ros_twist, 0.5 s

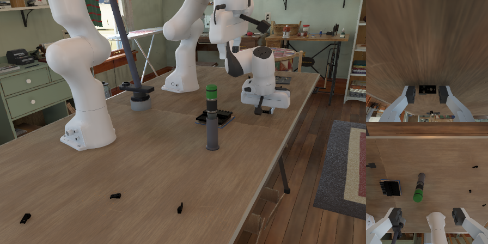R 567 -271 1103, 0 0 -100, 0 -100 0, 80. L 575 134 778, 0 31 -95, -100 1 0, 36. Camera 875 -1063 1251, -47 79 -39, 87 49 -6

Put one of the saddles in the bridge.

right_twist: {linear: {x: 0.000, y: 0.000, z: 0.000}, angular: {x: 0.00, y: 0.00, z: 0.00}}
right_gripper: {position: 0.080}
left_twist: {linear: {x: 0.000, y: 0.000, z: -0.001}, angular: {x: 0.00, y: 0.00, z: 0.00}}
left_gripper: {position: 0.017}
